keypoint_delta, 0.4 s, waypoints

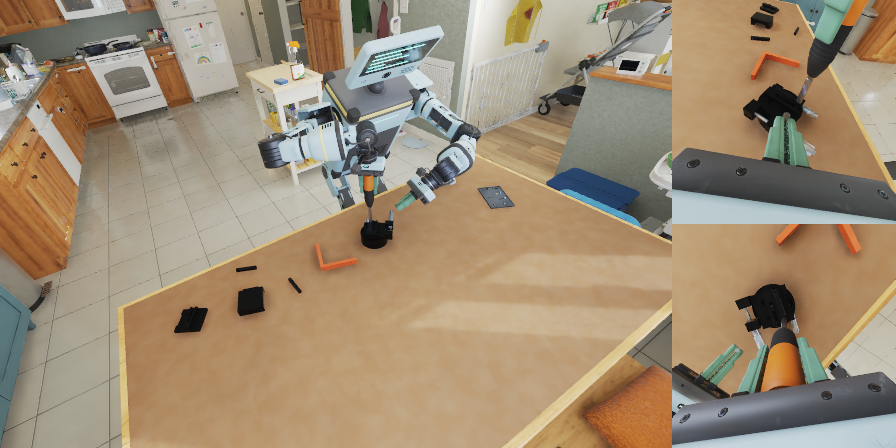R 48 647 974, 0 100 -1, -96 0 26, 36. L 156 728 970, -82 53 -21, -25 0 97, 3. Base. Camera 1617, -7 63 77, 99 11 0

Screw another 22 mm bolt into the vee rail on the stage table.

R500496500490500505509500500 L500500500501500495499500504 B500500500
